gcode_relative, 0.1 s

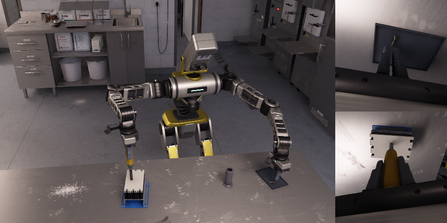R 485 -453 1007, 0 -1 -100, -100 -4 0, 28. L 589 261 801, 0 -1 -100, -100 -6 0, 7. Base. Camera 1625 -582 1864, -84 23 -49, 26 97 0

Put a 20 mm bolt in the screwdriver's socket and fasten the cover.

T1 G91 G1 X0.4 Y0.0 Z1.7 A0.0 B0.0 C0.0 S0.0
T2 G91 G1 X0.0 Y0.0 Z0.0 A0.0 B0.0 C0.0 S8.3
